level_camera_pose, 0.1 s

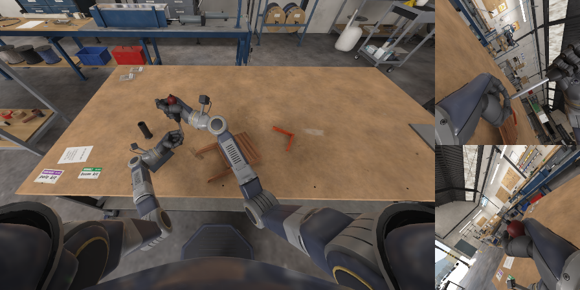R -223 350 399, -97 0 -23, -23 -6 97, 0, tips 35 65 102, 20 39 67, 5 38 67, -9 33 63, -22 31 60. L -151 531 414, 98 -19 0, 0 0 -100, 0, tips 16 -41 106, 19 -53 108, 7 -45 63, -10 -43 56, -22 -42 51. Base. Head 0 55. Camera 699, 0 82 57, 100 0 0
R444588350403500477477494597000t500500500i500500500m500500500r500500500l500500500 L462633354598481500500500400000t500500500i500500500m500500500r500500500l500500500 B500500500 E500500

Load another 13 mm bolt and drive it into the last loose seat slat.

R444589349403499477477494597000t500502499i501507490m500506491r499509492l499511488 Lt503484490i504515490l501501500
